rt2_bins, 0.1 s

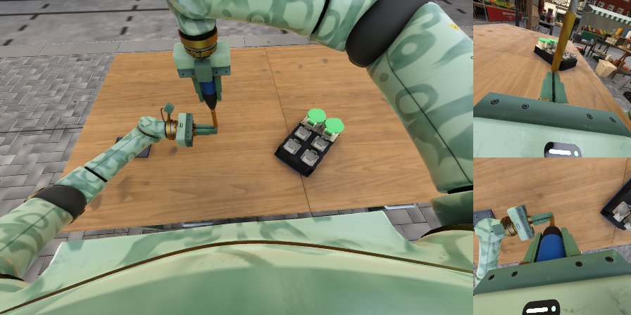R 486 34 260, 3 0 -100, 0 -100 0, 36. L 487 43 110, 0 -99 -12, -100 0 0, 3. Base. Camera 143 -6 560, 45 -4 -89, -9 -100 0

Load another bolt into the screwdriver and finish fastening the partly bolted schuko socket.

0 128 128 127 128 128 128 194 128 128 128 128 128 128 255 128 128 128
